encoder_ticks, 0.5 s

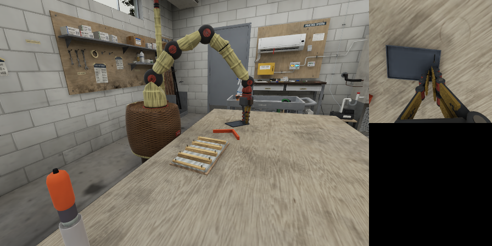R joints -25 40 18 85 0 37 58, 617 270 782, 0 0 -100, 56 83 0, 6. Torso joints 175. Base. Camera 716 -967 1141, -41 86 -29, 91 42 -3
1769,2499,2250,3013,2051,2474,2712,6,175,0,0,2048

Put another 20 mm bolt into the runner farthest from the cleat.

1777,2474,2250,3031,2054,2477,2707,6,175,0,0,2048
